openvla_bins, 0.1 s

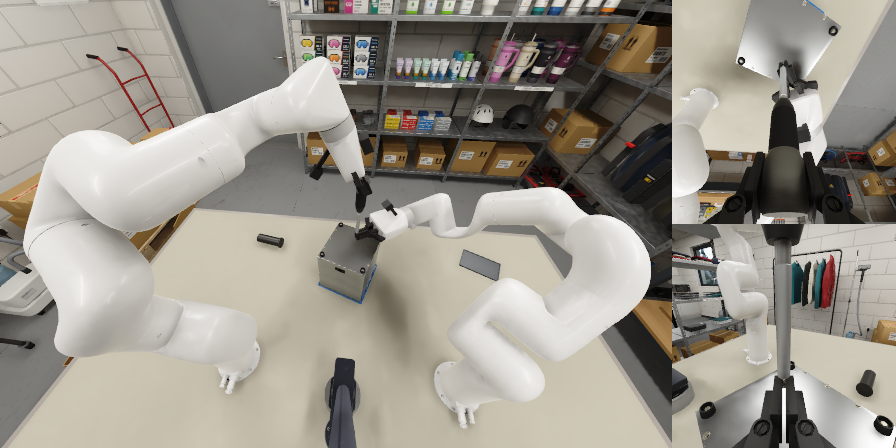R 87 31 737, -92 32 -24, -40 -67 63, 3. L 69 -106 578, 42 61 67, -3 -73 68, 34. Camera 1568, 0 -68 -73

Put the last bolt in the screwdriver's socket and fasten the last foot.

128 128 128 128 128 128 51 128 127 127 128 128 128 57
